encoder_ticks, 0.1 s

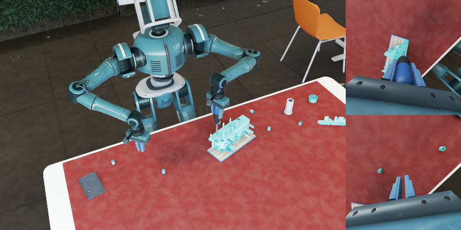R joints 96 59 -115 112 -95 70 97, 410 -270 143, 0 0 -100, -69 -73 0, 10. L joints 84 37 -79 103 -92 97 -3, 452 135 257, 1 -2 -100, -92 -38 0, 35. Torso joints 429. Base. Camera 1618 -460 1454, -71 22 -67, 36 93 -7
3135,2719,744,3324,968,2847,3150,10,3006,2470,1150,3218,997,3149,2017,35,429,0,0,2048

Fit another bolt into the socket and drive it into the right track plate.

3135,2719,744,3325,968,2847,3150,10,3002,2471,1148,3220,992,3146,2017,0,429,0,0,2048
